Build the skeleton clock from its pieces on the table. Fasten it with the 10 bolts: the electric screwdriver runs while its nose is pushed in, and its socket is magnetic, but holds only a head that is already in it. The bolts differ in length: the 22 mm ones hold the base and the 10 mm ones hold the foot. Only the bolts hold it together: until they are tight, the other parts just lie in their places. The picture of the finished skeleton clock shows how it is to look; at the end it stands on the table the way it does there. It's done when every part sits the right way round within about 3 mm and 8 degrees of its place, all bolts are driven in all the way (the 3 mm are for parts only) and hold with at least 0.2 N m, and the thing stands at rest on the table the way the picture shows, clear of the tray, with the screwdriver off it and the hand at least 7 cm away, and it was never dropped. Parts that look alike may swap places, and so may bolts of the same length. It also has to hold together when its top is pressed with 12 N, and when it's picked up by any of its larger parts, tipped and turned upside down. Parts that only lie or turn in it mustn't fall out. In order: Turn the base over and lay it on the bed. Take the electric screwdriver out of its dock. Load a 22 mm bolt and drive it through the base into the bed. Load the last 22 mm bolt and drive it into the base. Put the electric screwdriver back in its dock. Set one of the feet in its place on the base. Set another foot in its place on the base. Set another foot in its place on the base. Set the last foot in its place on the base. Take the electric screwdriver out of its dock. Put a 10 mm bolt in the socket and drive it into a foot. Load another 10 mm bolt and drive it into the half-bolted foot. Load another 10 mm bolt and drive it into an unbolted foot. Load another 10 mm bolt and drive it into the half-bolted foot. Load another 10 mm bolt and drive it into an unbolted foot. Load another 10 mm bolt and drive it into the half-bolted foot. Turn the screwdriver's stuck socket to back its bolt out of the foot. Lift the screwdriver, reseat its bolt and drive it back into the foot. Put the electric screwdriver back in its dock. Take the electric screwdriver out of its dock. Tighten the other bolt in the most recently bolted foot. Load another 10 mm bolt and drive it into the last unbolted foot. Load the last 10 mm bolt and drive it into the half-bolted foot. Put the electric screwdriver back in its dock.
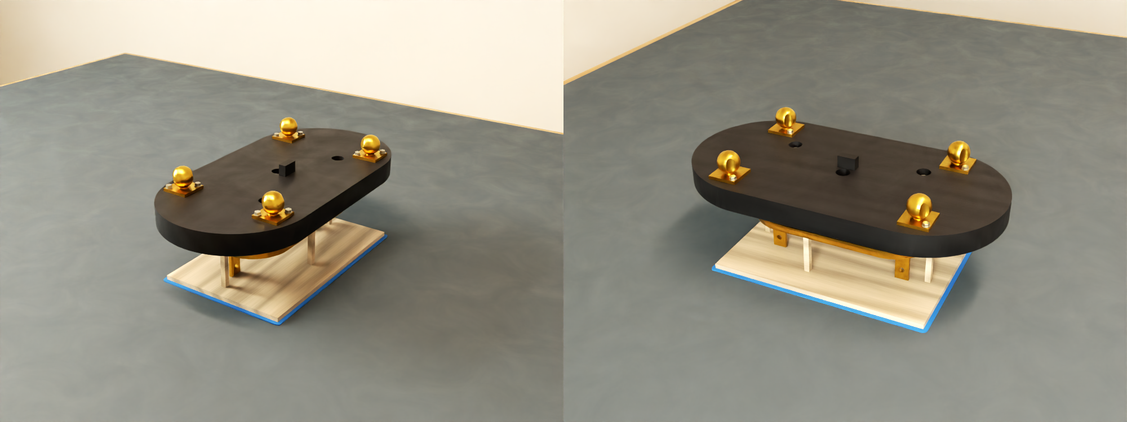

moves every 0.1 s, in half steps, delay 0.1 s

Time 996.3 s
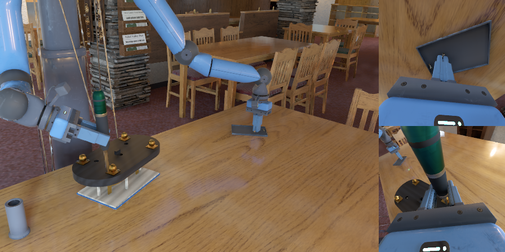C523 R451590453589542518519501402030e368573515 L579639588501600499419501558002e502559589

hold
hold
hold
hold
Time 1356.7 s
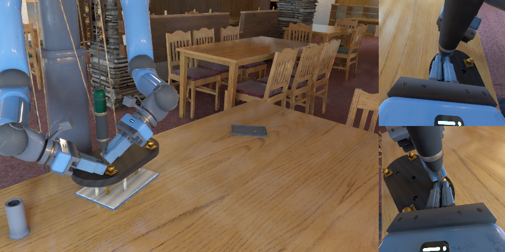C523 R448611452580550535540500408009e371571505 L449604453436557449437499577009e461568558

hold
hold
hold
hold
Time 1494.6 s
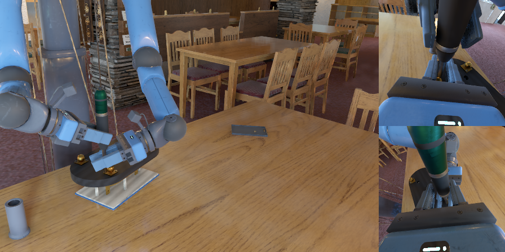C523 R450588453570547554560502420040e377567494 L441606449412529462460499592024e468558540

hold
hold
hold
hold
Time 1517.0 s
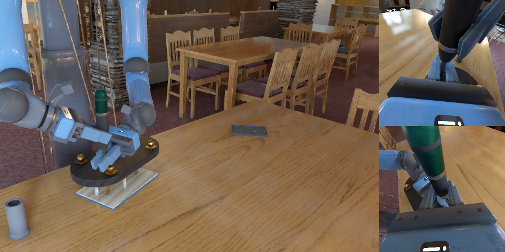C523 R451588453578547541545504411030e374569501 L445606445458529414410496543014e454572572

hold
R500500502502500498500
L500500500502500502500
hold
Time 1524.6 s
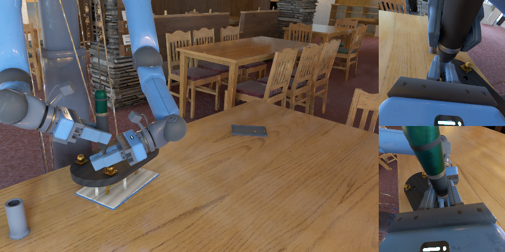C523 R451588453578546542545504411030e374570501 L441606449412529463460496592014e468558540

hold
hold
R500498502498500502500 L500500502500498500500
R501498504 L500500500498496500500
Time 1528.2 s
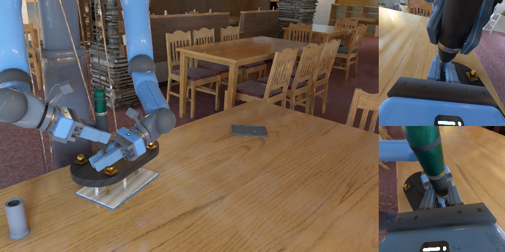C523 R450588453579547541545502411030e373570503 L442606447428530437434498575014e461568557

R502498498504500501500 L502500500502494502500
L502500500500494502500
R502498502498500502500 L502500500500496502500
R503498504496500503500 L502498500498496502500
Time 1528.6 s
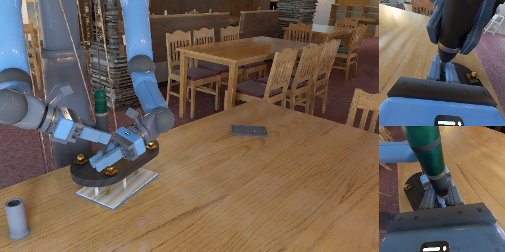C523 R451588452578547542545504411030e374570501 L443606447431530435431496572014e460568558

R501498506494500501500 L500498500496494501500
R499498508492500499500 L500498500496494501500
R497498509493498497500 L500498500498494498500
R497498509495498497500
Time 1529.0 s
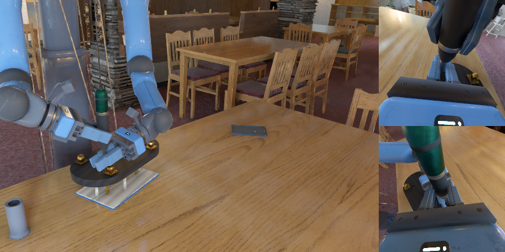C523 R451588453578548540545502411030e374570503 L443606447433528431428498569014e460569560

R499498504497498496500 L502498500500496500500
R498496502499498496500 L502498500502494500500
R498498498503500495500 L502498498504494499500
R500498498504500497500 L502498498504494501500
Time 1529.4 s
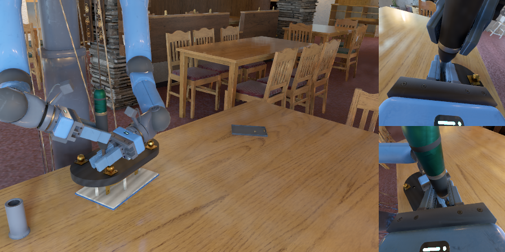C523 R450588453579547541545502411030e373570503 L443606446436529429425498566014e459570562

R502498498502500502500 L502498500503494504500
R504500499502500502500 L502498500501494504500
R502500502500500502500
R501498506496500503500 L500498502498496502500
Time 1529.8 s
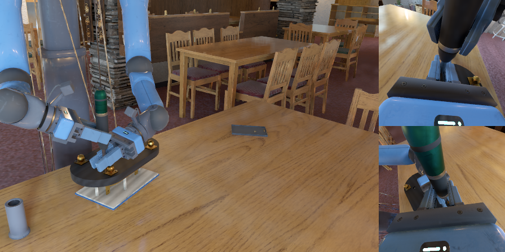C523 R451588452578547542545504411030e374569501 L443606446439530427423496563014e458570563

R501498508494500501500 L500498502496494501500
R499498508494498499500 L500498502498494500500
R499498508493498497500 L500498500498494498500
R497498507493498497500 L500498500500494498500
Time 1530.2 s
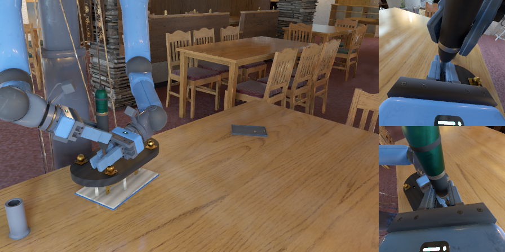C523 R451588453578548540545502411030e374570502 L444606446441528424420497560014e457571565

R497496505497500496500
R498496500499500496500 L502500500502496500500
R498496498501498496500 L502500498504494501500
R500496498504498497500 L502500498504492501500
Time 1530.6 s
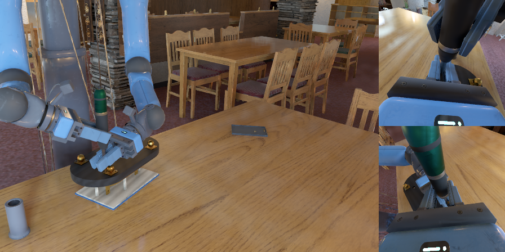C523 R450588453579547540545502411030e373570503 L444606446444529422418498558014e457571567

R502496498504498499500 L502500498503494504500
R504496499502500502500 L502498500501494504500
R504498501498500502500 L502498500
R503498504496500501500 L502498500498496502500
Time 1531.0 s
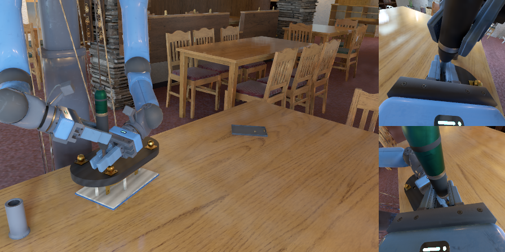C523 R451588452578547542545504411030e374569501 L444606445448530420416496554014e456571568

R501498506494500501500 L502498502498494500500
R499498506492500499500 L502498502498494500500
R499498506491500497500 L502498500498494500500
R497498505493500495500 L502498500498494498500
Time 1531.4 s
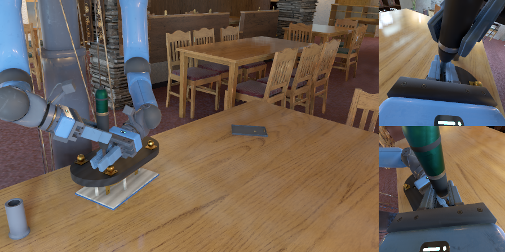C523 R451588453578548540545502411030e374570502 L444606446450528418414497551014e456572569

R496496503497498494500 L502498498500494498500
R498496498499498496500 L502498498502494500500
R498496498502498498500 L502498498504494501500
R499496496504500497500 L502498500504494501500
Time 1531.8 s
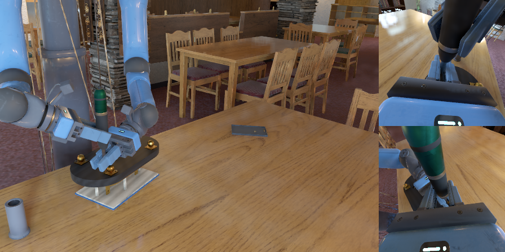C523 R451588453578547541545502411030e373570502 L445606445455529416412498547014e455572571

R500496498502500500500 L502498500503494504500
R500498500500500502500 L502498500501496504500
R500498502 L502498502501496504500
L502500502500494502500
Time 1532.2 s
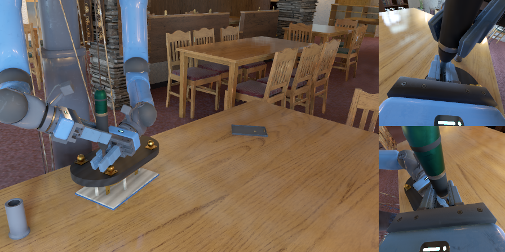C523 R451588452578547542545504411030e374569501 L445606445457530415410496544014e454572571

hold
R498498500
hold
hold
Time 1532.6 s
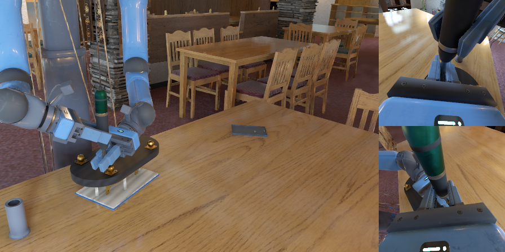C523 R451588452578547542545504411030e374569501 L445606445459530414409496542014e454572572

hold
hold
hold
hold
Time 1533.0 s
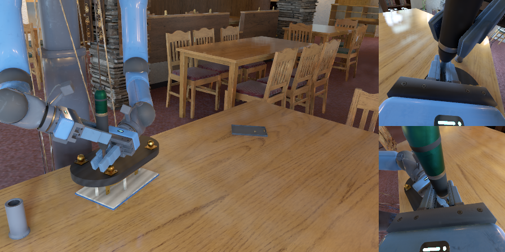C523 R451588452578547542545504411030e374569501 L445606445459530414409496542014e454572572

L500500502500500502515
L500500502500500502505
hold
hold
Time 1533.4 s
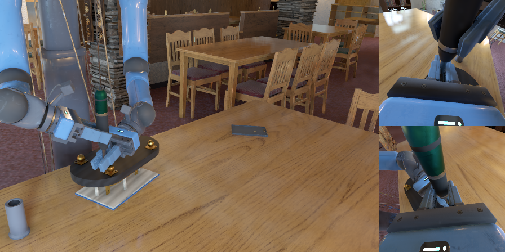C523 R451588452578547542545504411030e374569501 L445606445459530414409496542014e454572572

hold
hold
L500498500
hold
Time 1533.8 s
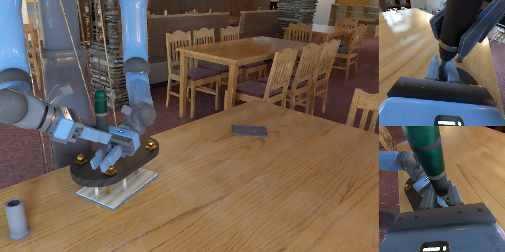C523 R451588452578547542545504411030e374569501 L445606445459530414409495542019e454573572

L500498500500502500500
L496500503500512500500
L492500503500524500500
L492500503500530500500
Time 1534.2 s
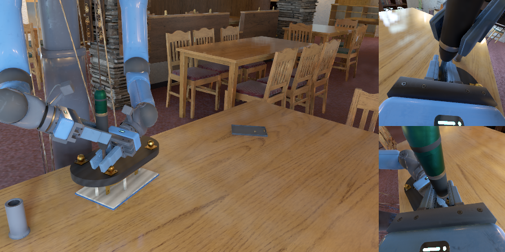C523 R451588452578547542545504411030e374569501 L445606445454530416412495547019e455572571

R500498500500500500500 L493498505500532498500
L493498507500532498500
L493498507500532500500
L493500505502532500500
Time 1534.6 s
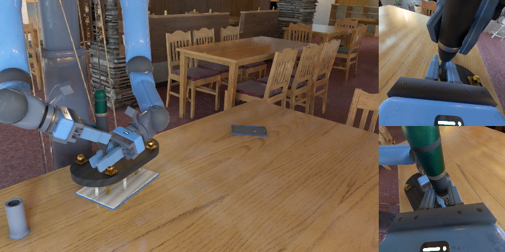C523 R451588452578547542545504411030e374569501 L443606446435529430426496567019e458570563

L495500507502532500500
L495498507500534500500
L495498507500534500500
L495498507500532500500
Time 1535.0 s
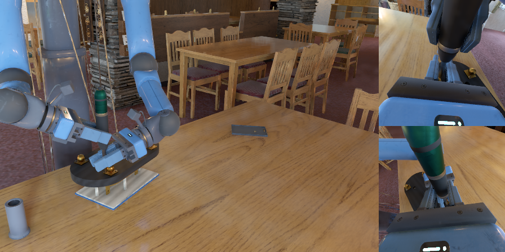C523 R451588452578547542545504411030e374569501 L442606448420529448444497583019e463565552

L495500509500530500500
L497498507500520500500
hold
L500500502502502498500
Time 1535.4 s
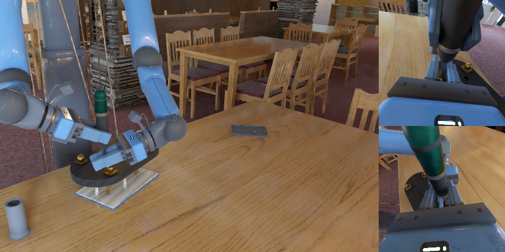C523 R451588452578547542545504411030e374569501 L441606449412529462460497592019e468558540

L500500500502502500481
L500498500500500500500
hold
hold
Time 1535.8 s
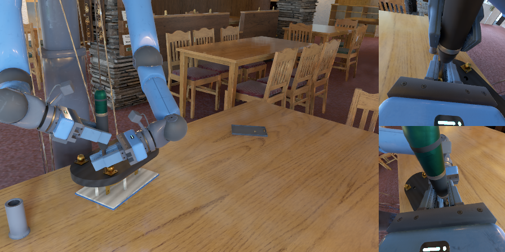C523 R451588452578547542545504411030e374569501 L441606449412530463460496592017e468557539

hold
hold
hold
hold
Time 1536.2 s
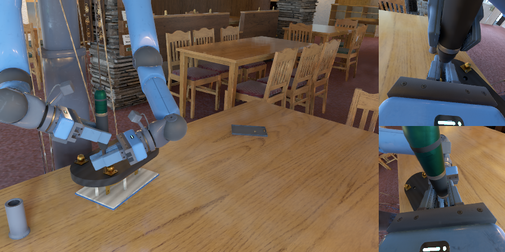C523 R451588452578547542545504411030e374569501 L441606449412530463460496592014e468558540

hold
hold
hold
hold
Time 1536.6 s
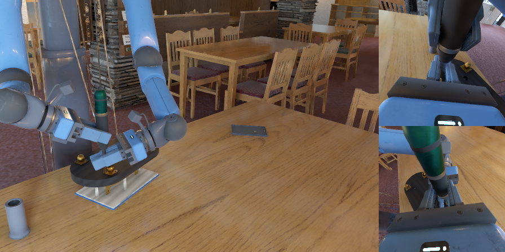C523 R451588452578547542545504411030e374569501 L441606449412530463460496592014e468558540

hold
hold
hold
hold
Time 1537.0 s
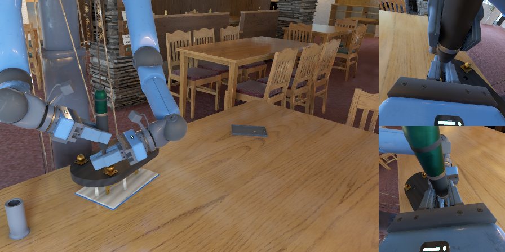C523 R451588452578547542545504411030e374569501 L441606449412530463460496592014e468557540

hold
hold
hold
R498498500500500498500
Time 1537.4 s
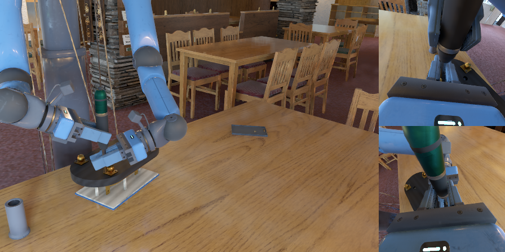C523 R451588452578547542545504411030e374569501 L441606449412530463460496592014e468557540

L500500498498496498500
R497498505495500497500 L500500500498494498500
R497498507493500497500 L500500500496494499500
R499498506492500499500 L500500500496494501500
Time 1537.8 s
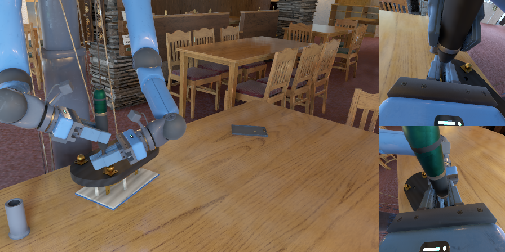C523 R450588453579546541545502411030e373570502 L441606449413530460458498591014e467559542

R501498506 L500500500496496503500
R503500504494498501500 L500500498498496502500
R504500501496498503500 L502500498500494502500
R504500499500500502500 L502500498502494502500
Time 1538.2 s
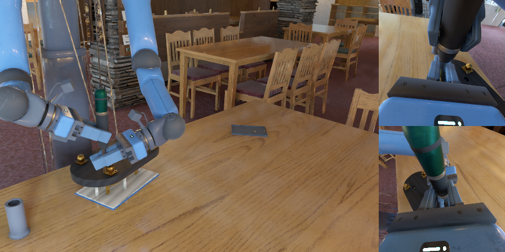C523 R451588453578548540545501411030e373570503 L441606449414529457455499589014e467560544

R502500498502500502500 L500500498504494501500
R501498496504498499500 L500500498502494500500
R500498498 L500500500502494500500
R498498500501500496500 L500500500500496498500
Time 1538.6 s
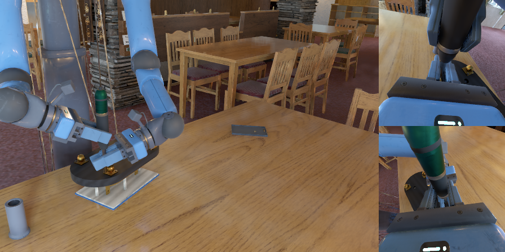C523 R451588452577547542546504411030e374569501 L442606448416530454451496587014e466562546

R496498503499502496500 L500500500498496498500
R497498505495502497500 L500500500498494498500
R497498509493500497500 L500500500496494499500
R499498508494498499500 L500500500496494501500
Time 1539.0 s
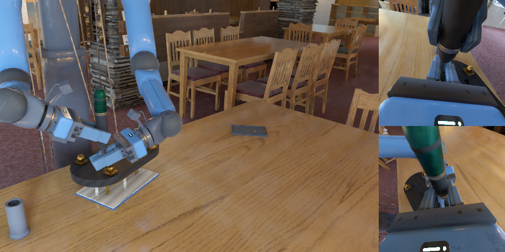C523 R450588453579547541545502411030e373570502 L442606448418530451448498585014e465563548

R501498508494498501500 L502498500496494503500
R503498506 L502500500498494502500
R504498501498500502500 L502500498500494502500
R504498499500500502500 L502500498502494502500
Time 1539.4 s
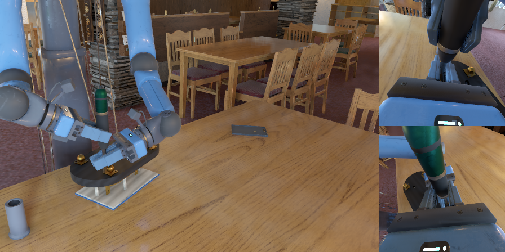C523 R451588453578548540545501411030e373570503 L442606448420528447444499583014e464565551

R501498496502498502500 L502500498504494501500
R499496496504498499500 L502500498504494499500
R497498496504500497500
R496496499501500496500 L500500500500494498500
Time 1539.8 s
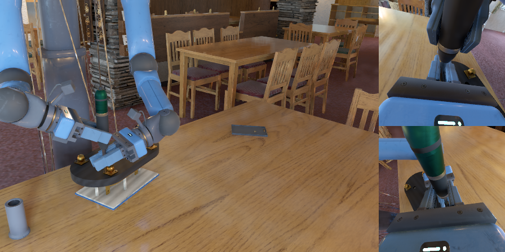C523 R451588452578547542545504411030e374569501 L442606448422530445441496581014e463565552

R496496503497500496500 L500500500498494498500
R497498505495500497500 L500500500496494499500
R499498506493500497500 L502500500496494501500
R499498506494500499500 L502500500496494501500
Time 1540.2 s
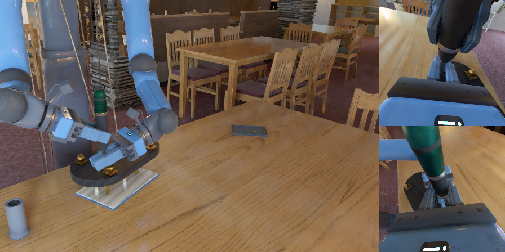C523 R450588453578547541545502411030e374570502 L442606447425530441438498578014e462566554

R501498506494500499500 L502500498498494502500
R501498504494500501500 L502500498498496502500
R500498502496498503500 L504500497500494502500
R500500500500498502500 L503500495502494502500
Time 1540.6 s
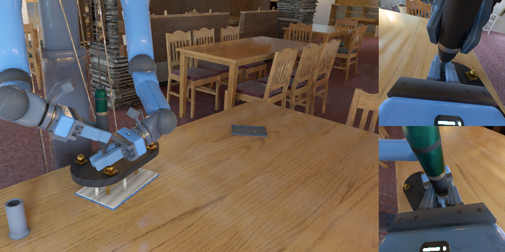C523 R451588453578548540545501410030e373570503 L442606447427528438435498576014e462567556

R500498498502498502500 L501500496504494501500
R499500496504500499500 L501500496504494499500
R497500496504500497500 L502500498502494500500
L502500498500494500500
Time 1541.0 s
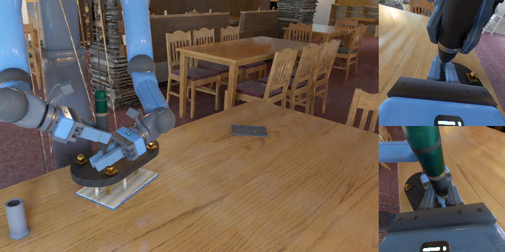C523 R451588452578547542545504411030e374569501 L443606447429530436432496573014e461568558

R496500501497500496500 L502500498498496498500
R497500505495500497500 L502498500498496498500
R499500506493500497500 L502498500496494501500
R499500506492500499500 L502498500496494501500
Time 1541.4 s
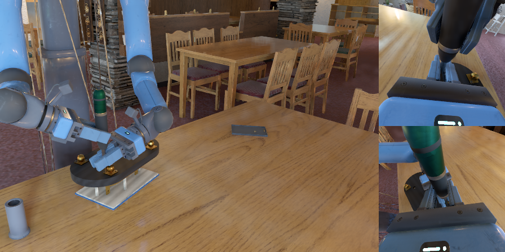C523 R450588453579547541545502411030e373570502 L443606447432530433429498571014e460569559

R501500508492500499500 L502498500498494502500
R503500506494498501500 L502498498498494502500
R505500503498498502500 L504498497502494502500
R504500501500498502500 L502500498505496503500
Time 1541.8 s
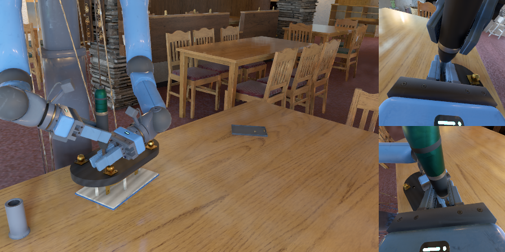C523 R451588453578548540545501411030e373570503 L443606447435528429426498567014e459570562

R502498500502498502500 L502500498504496501500
R502500498504500499500 L500500498502494500500
R500500498504500497500 L500498498502494500500
R498500500501500496500 L500498498502496500500
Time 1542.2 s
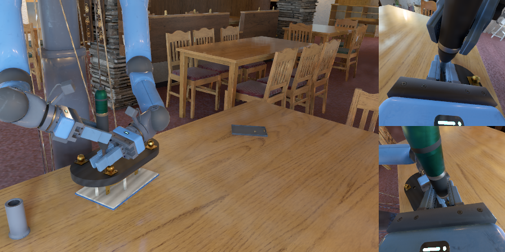C523 R451588452578547542545504411030e374569501 L443606446438530428423496564014e459570563

R498500502499500496500 L500498500500496498500
R499500504495500497500 L502498500498494498500
R499500508493500497500 L502500502496494501500
R499500508491500497500 L502498502496494501500
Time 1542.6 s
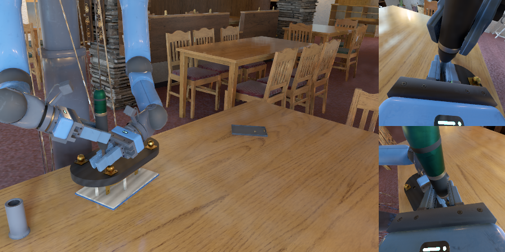C523 R450588453578546541545503411030e374570502 L443606446441530425421498561014e458570565

R501500506492500499500 L502498500498494502500
R503500504496498501500
R503500504496498503500 L504498497501496504500
R502500500500500502500 L504500497503494504500
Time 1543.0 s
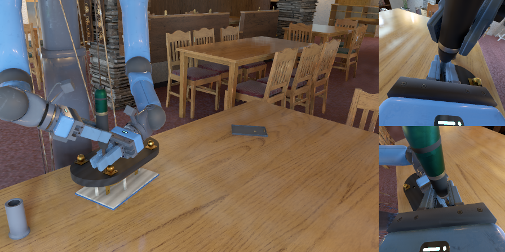C523 R451588453578548540545502411030e373570503 L444606446443528423419498559014e457571566

R500500498502500502500 L502500498504494501500
R499498496504498499500 L502500498504494499500
R498498498504498497500 L502500498504494499500
L502500500500494500500
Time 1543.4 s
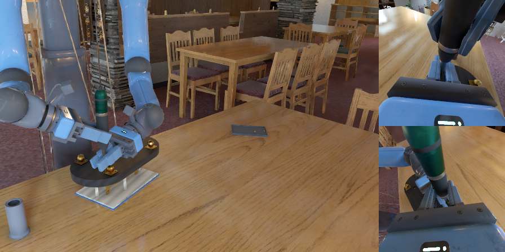C523 R451588452578547542545504411030e374569501 L444606446446530421417496555014e456571567

R496498503497500496500 L502498500498494500500
R497498505495500495500 L502498502498496498500
R499500506493500497500 L502498502498494500500
R499500506492500499500 L504498501498494502500
